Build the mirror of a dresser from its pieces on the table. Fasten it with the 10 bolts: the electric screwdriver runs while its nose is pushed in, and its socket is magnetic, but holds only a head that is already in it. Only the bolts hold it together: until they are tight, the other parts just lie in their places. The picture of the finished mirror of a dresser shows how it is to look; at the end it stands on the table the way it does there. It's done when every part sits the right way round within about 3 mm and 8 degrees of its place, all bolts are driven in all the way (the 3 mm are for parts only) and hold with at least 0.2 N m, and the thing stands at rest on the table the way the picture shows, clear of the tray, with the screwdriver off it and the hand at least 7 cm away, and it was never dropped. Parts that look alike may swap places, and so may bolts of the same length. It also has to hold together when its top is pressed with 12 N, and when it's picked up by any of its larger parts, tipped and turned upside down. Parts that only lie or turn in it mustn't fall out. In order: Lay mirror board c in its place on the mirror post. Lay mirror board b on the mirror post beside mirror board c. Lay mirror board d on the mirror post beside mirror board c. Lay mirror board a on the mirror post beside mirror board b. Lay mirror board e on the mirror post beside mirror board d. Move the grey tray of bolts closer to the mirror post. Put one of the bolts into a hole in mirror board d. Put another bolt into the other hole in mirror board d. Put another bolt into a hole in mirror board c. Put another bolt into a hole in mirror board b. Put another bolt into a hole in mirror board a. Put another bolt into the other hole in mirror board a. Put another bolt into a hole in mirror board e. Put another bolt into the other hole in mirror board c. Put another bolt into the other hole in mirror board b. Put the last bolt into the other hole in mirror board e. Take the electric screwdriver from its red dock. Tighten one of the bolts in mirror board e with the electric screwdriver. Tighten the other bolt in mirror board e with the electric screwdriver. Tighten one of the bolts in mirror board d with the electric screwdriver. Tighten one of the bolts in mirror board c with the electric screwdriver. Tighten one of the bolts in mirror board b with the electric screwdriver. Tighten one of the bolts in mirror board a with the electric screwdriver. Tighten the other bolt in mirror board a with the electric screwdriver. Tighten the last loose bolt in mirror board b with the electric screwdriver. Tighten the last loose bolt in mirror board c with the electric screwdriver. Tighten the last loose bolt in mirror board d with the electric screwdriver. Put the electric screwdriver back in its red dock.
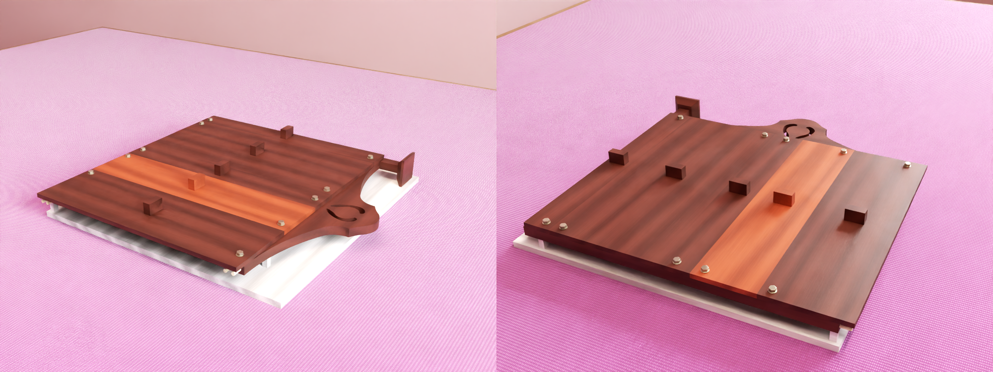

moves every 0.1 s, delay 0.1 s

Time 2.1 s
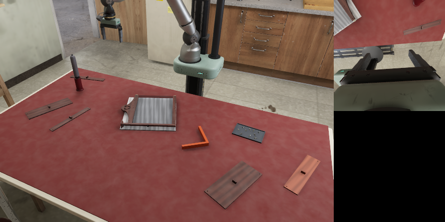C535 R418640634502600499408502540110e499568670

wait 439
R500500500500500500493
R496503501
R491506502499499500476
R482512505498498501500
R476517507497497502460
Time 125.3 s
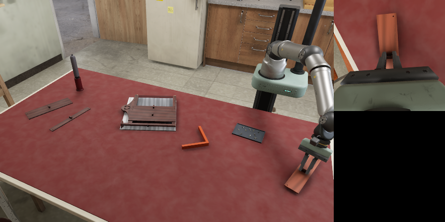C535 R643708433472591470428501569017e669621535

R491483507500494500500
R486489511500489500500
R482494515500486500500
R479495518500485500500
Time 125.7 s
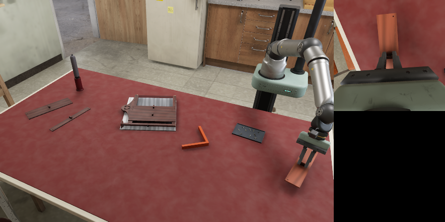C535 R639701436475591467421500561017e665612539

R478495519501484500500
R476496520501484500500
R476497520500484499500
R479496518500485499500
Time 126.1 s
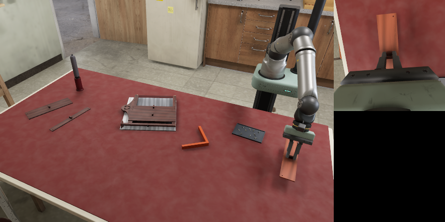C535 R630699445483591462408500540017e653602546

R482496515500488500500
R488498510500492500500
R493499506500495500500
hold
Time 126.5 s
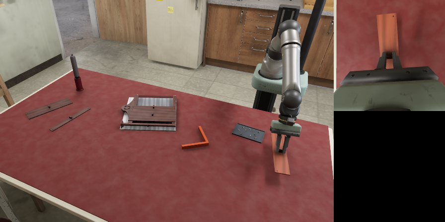C535 R622697452491591459403501522017e642597552

hold
hold
hold
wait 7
B500495500
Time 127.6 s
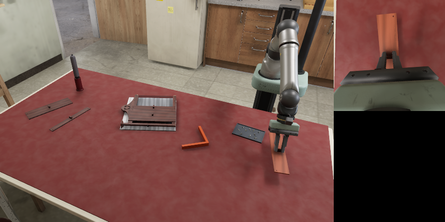C535 R622697452492591459402501520017e641597553

B500485500
R498500501 B500472500
B500460501
B500451501
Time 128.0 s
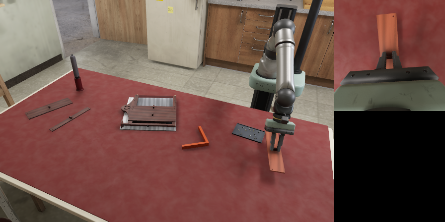C535 R616697455492591459402500520017e635597556

B501444501
B501440501
B500438501
B500440500
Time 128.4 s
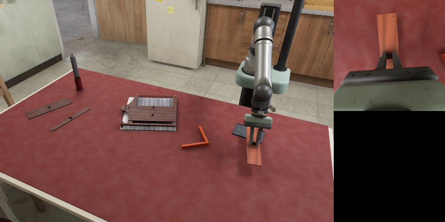C535 R594698465492591459402501520017e613597566

B500444500
B500450501
B500458501
B500468500
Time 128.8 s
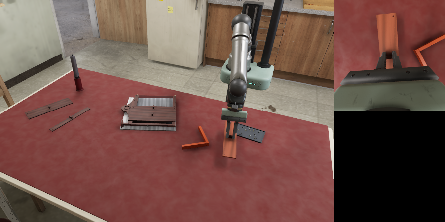C535 R571697476492591459402501520017e590597576

B500481500
B500493500
hold
hold
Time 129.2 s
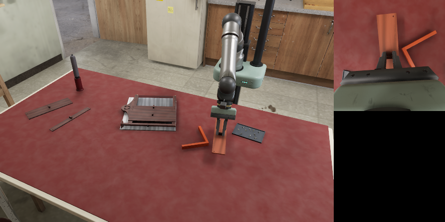C535 R563697480492591459402501520017e581597581

hold
hold
hold
hold
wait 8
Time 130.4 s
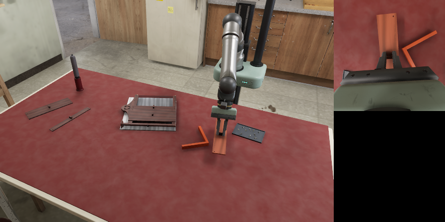C535 R563697480492591459402501520017e581597580

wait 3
R497500502500498500500
R494500506500496500500
R488499512500493500500
R482498518500489500500
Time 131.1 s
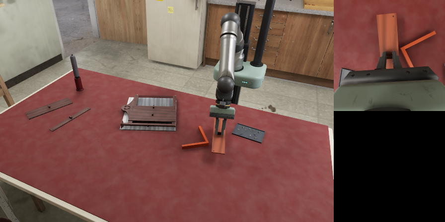C535 R561697482494591459401501515017e580597582

R477498524500485500500
R475499528500482500500
R473499529500482499500
R472500529501482499500
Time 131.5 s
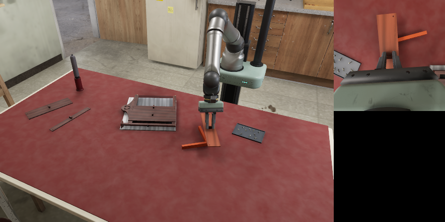C535 R551697494504591458400500491017e566595591

R472500529501482500500
R472500529500482500500
R472500529500481500500
R471500529500481500500
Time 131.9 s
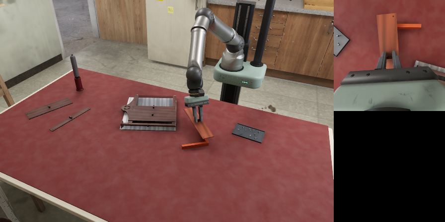C535 R540696506514591461405500467017e550597604

R471499529500482500500
R471499529500482499500
R471499529501482499500
R470499529501482500500
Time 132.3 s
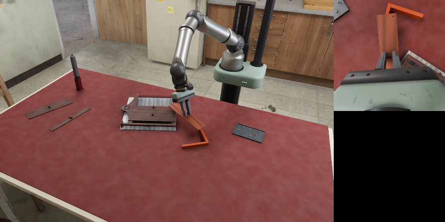C535 R525696521526591467421501439017e538603616

R471500529500482500500
R473501529500482500500
R473500530500482500500
R472499531500482500500
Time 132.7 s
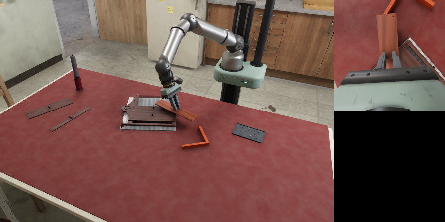C535 R512696535534591476441501419017e530609623

R470499531500482500500
R470499530500482500500
R471499530501481500500
R471498530501482500500
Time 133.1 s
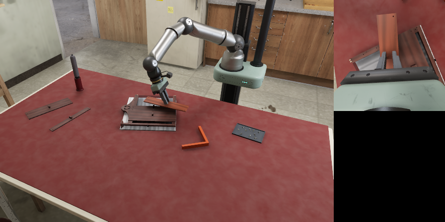C535 R499695549540591486466500406017e526615628

R473499528500483501500
R474501527500484501500
R479505520501487500500
R485510511501491500500
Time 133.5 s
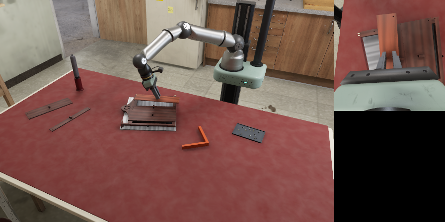C535 R486695562541591497491500400017e523622628

R492512503500495500500
R496513499500498500500
R499510498
R501507498
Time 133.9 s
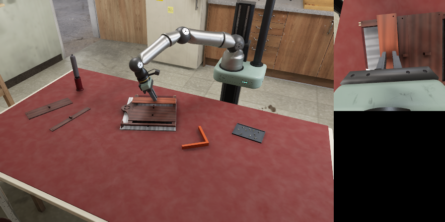C535 R483701563542591500498501400017e522628625

hold
hold
R500500500
hold
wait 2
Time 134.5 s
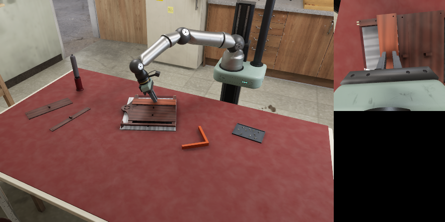C535 R483702563542591500498501400017e522629625

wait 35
R500502499
R500503499499499501500
R500504499e498504502
R500502500500500500500
R500502500
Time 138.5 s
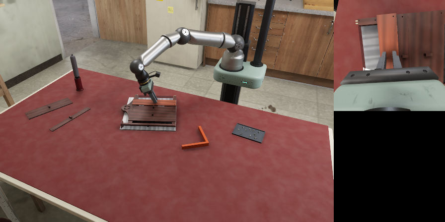C535 R483703563541591499499500400017e522630625

R500501499
hold
R500501499
R500501499
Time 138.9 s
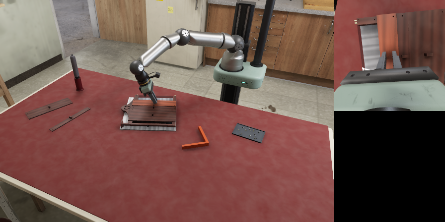C535 R483704563541591500499500400017e522631625

R500501499
R500501499
R500502500
hold
hold
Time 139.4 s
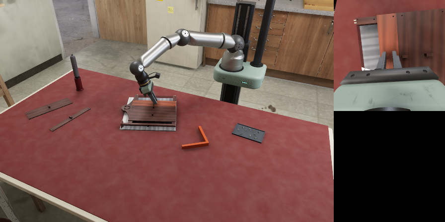C535 R483704562541591500498500400017e522631624

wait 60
R500501499500500500515
hold
hold
hold
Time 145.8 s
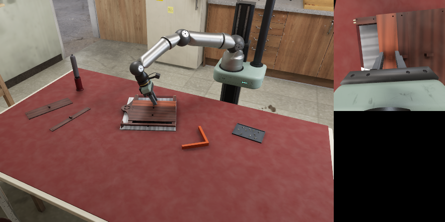C535 R483704562542591500499500400032e522632624

hold
R500499500
R500496500
R499492499500501500500
R499489498500504500504
R498490496500508499500
